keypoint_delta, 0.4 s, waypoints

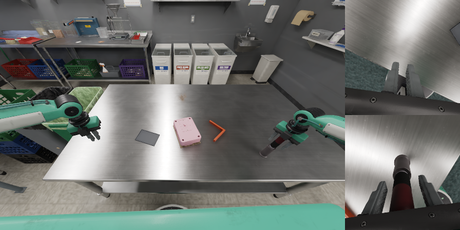R 575 570 343, -1 100 0, 50 0 -87, 56. L -383 497 328, 0 100 0, 94 0 34, 14. Base. Camera 706, 0 71 70, 100 0 0

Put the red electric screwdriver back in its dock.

R499476500500500500500499500 L500500500 B500500500
